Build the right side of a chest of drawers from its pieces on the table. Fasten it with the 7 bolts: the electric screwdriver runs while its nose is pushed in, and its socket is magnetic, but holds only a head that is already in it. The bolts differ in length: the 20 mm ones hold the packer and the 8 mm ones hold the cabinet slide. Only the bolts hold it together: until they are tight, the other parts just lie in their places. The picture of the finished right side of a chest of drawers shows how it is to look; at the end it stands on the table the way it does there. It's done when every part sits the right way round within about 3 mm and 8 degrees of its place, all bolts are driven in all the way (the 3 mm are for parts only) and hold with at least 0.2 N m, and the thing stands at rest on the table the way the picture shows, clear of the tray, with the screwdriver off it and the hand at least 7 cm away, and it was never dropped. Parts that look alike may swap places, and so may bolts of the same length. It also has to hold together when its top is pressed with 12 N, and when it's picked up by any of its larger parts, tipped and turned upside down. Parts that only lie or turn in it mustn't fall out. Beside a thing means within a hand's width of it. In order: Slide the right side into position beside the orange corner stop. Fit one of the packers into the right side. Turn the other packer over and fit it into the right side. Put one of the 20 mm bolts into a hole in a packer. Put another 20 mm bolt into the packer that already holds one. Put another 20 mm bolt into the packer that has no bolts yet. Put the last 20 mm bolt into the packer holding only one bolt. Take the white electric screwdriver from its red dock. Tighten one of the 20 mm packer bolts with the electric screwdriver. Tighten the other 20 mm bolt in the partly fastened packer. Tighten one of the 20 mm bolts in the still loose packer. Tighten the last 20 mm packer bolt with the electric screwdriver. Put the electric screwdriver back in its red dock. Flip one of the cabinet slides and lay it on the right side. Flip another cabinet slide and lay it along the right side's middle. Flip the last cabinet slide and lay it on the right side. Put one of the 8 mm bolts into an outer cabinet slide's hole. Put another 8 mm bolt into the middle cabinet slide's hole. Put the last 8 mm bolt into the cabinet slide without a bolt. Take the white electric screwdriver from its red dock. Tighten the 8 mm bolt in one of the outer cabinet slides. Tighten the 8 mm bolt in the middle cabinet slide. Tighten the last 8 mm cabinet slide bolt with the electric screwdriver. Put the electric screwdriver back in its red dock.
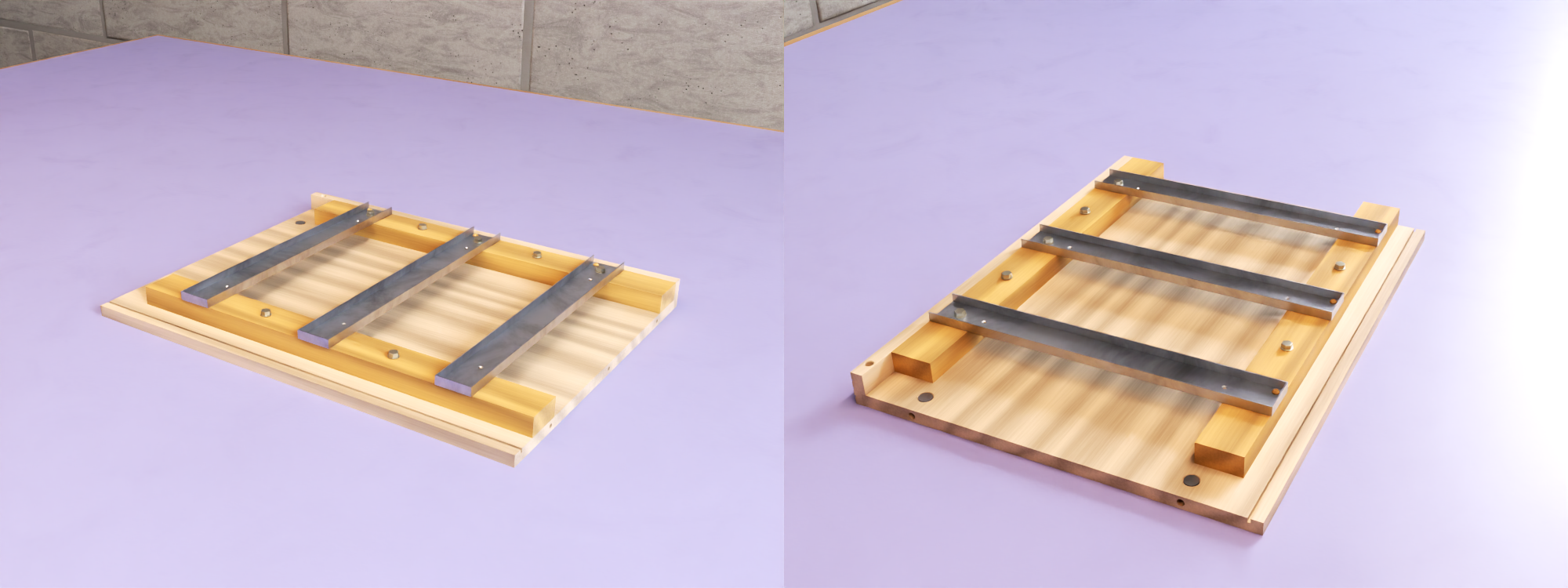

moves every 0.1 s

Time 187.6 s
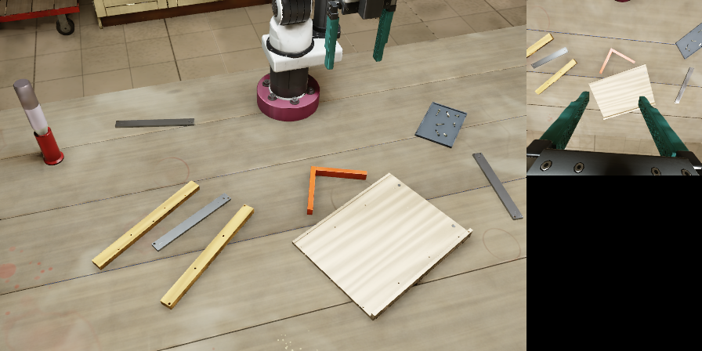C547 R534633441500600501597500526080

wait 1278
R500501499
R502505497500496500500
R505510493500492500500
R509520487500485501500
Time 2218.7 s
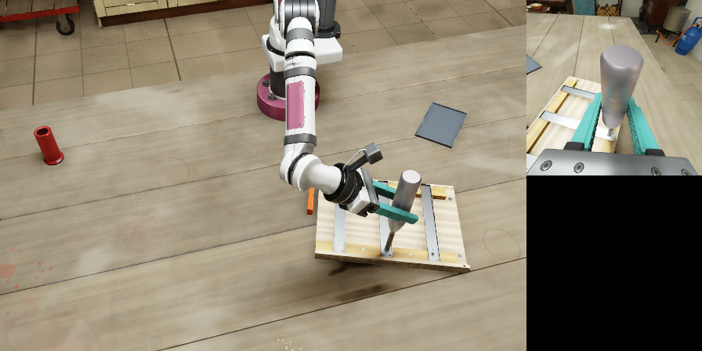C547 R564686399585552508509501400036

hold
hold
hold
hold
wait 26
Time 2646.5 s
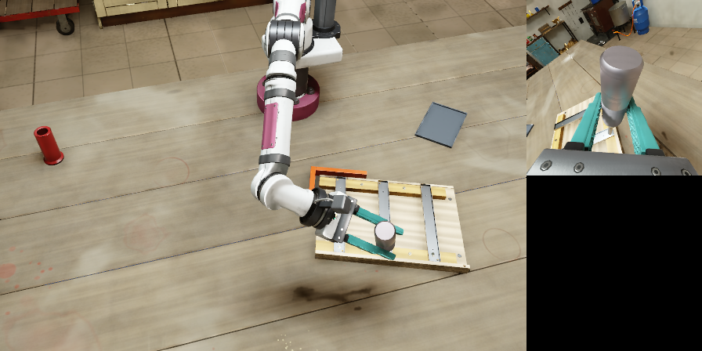C547 R554690382589544486464547420036

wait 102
R500500500
R500501501
hold
R500500500
hold
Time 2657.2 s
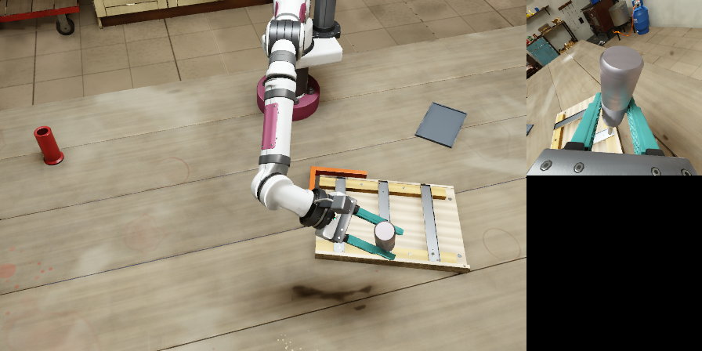C547 R554690382589544486464547420036

hold
hold
hold
hold
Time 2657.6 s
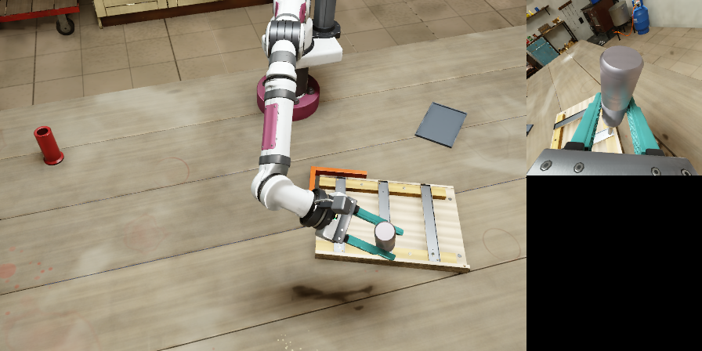C547 R554691382589544486464547420036

hold
hold
hold
hold
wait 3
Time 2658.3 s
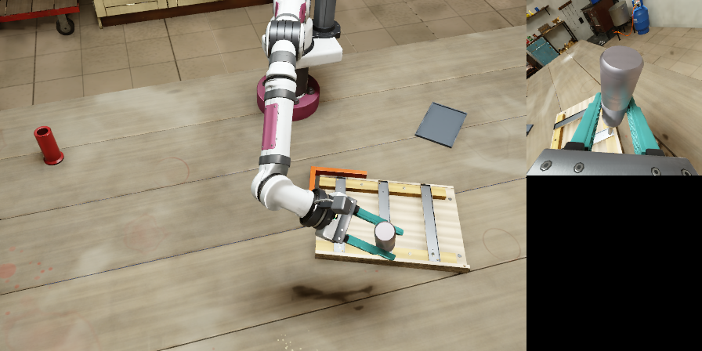C547 R554691382589544486464547420036

hold
hold
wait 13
R500500501
R501501501
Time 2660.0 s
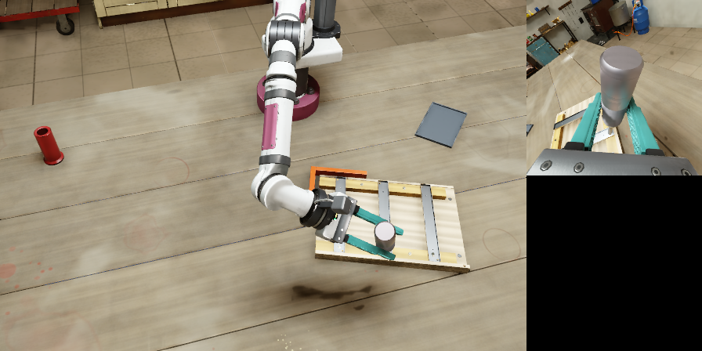C547 R554691382589544486464547420036

hold
hold
hold
hold
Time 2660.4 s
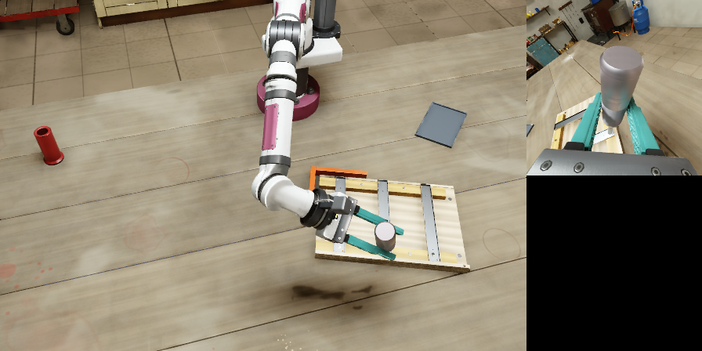C547 R555691382589544486464548420036

hold
hold
hold
hold
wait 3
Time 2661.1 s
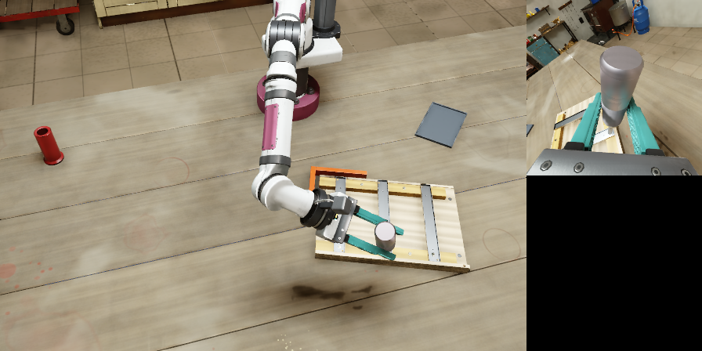C547 R555691382589544486464547420036

hold
hold
hold
hold
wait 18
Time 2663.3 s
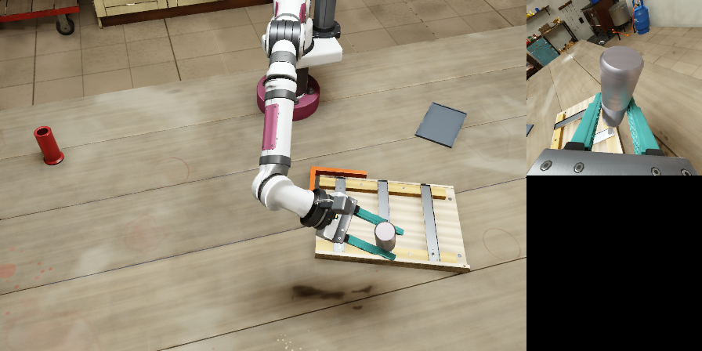C547 R555691382589544486464547420036

hold
hold
hold
hold
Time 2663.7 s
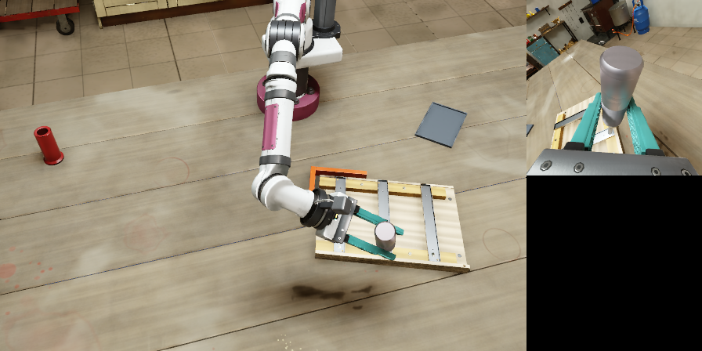C547 R555691382589544486464547420036

hold
hold
hold
hold
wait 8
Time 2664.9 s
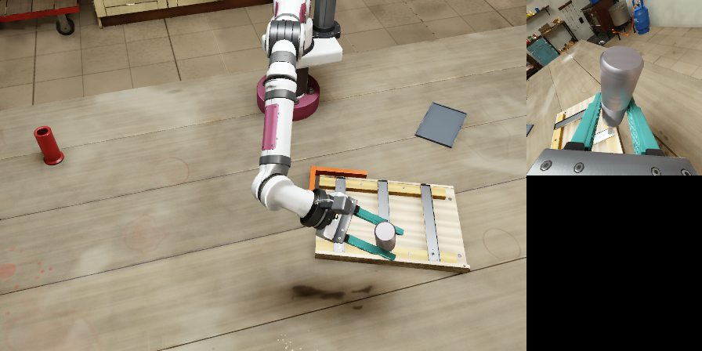C547 R555691382589544486464547420036

hold
hold
hold
hold
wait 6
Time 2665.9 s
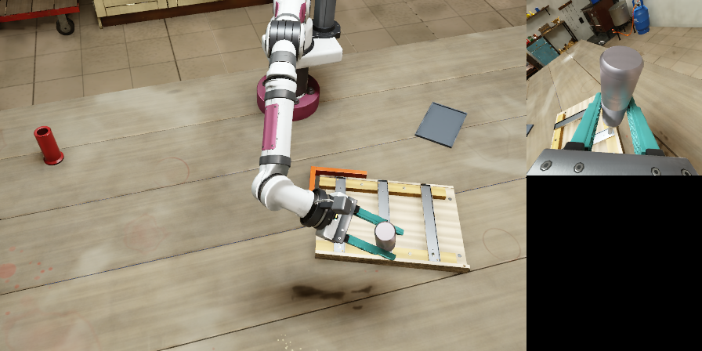C547 R555691382589544486464547420036

hold
hold
hold
hold
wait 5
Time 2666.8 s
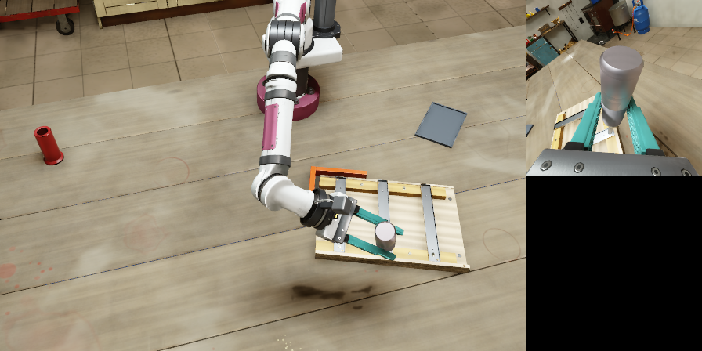C547 R555691382589544486464547420036

hold
hold
hold
hold
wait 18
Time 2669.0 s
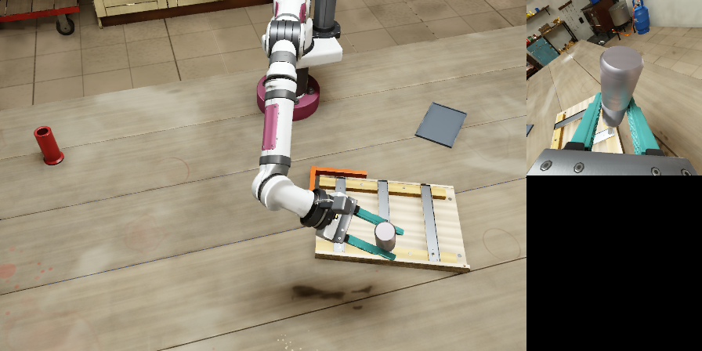C547 R555691382589544486464547420036

hold
hold
hold
hold
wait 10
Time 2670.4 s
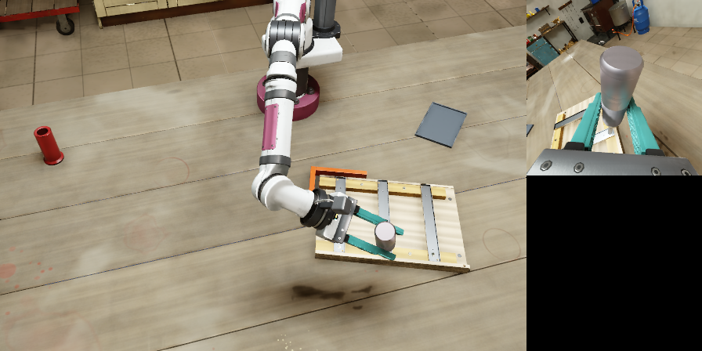C547 R555691382589544486464547420036

R501499502498500501500
R502497504496500502500
R505495508492500504500
R507493511489500506500
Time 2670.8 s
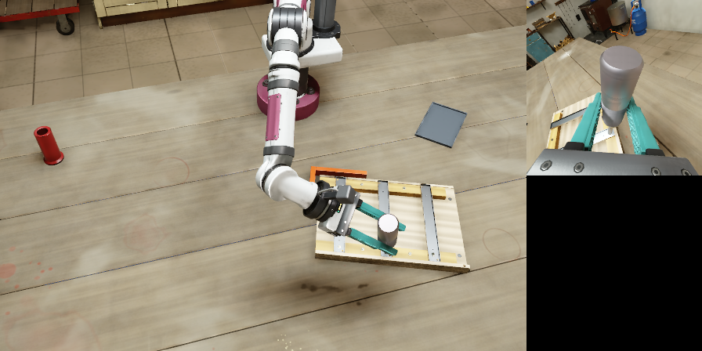C547 R556690385587546482461539417036

R508493514488499507500
R508494514488499507500
R508495514488499507500
R509495515488499507500
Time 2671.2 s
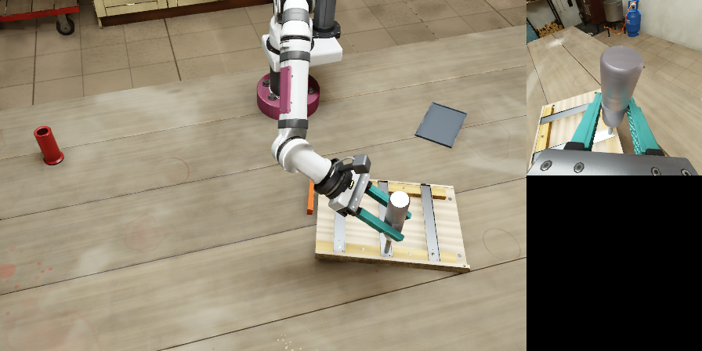C547 R559687390582551473458519411036

R508496515488499507500
R508497515489499506500
R506499512491499505500
R505499508494500504500
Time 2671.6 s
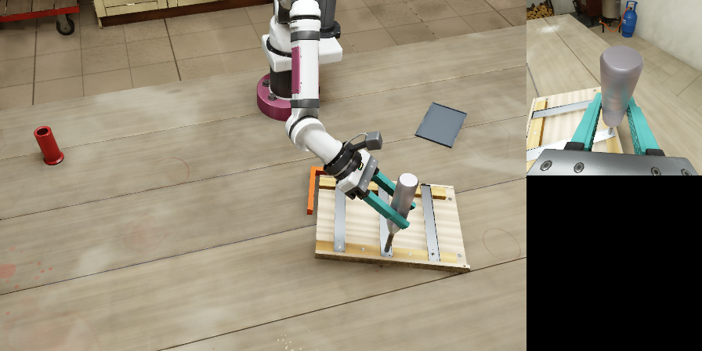C547 R562687396577553465458502409036

R502499504497500502500
hold
R500499501
hold
hold
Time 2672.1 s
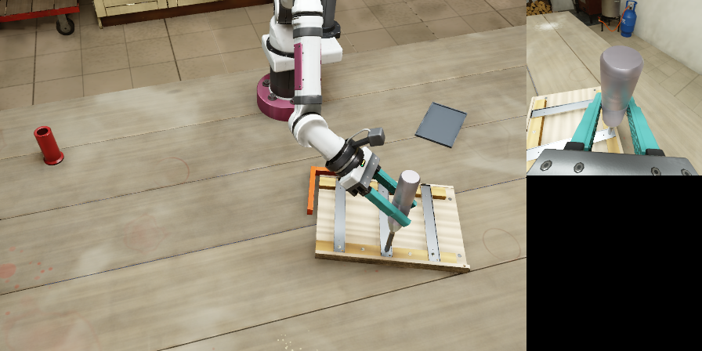C547 R563687396577553464458500409036

hold
hold
hold
hold
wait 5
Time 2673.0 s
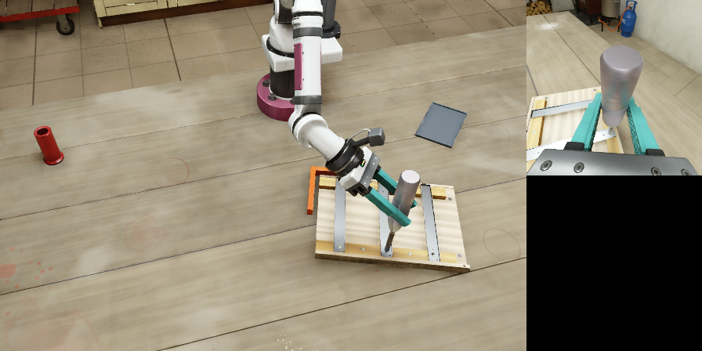C547 R563687396577553464458500409036

hold
hold
hold
hold
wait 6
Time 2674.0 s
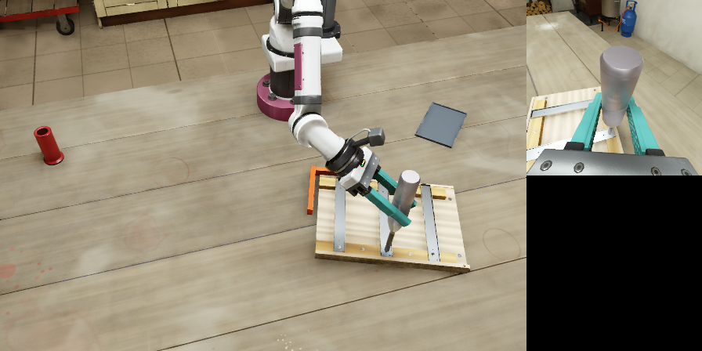C547 R563687396577553464458500409036

hold
hold
hold
hold
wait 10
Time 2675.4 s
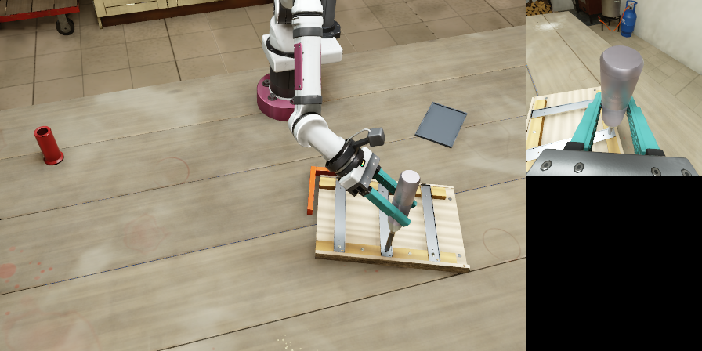C547 R563687396577553464458500409036

hold
hold
hold
hold
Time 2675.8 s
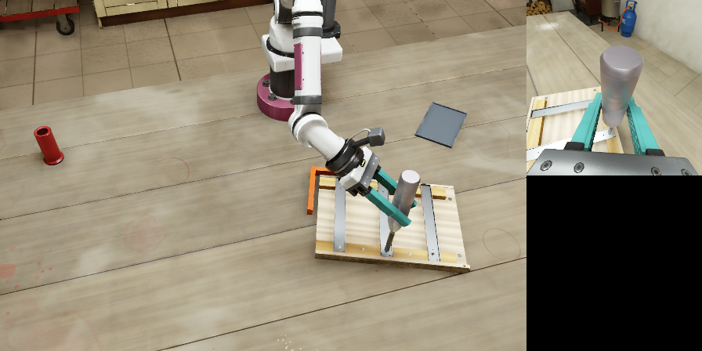C547 R563687396577553464458500409036

hold
hold
hold
hold
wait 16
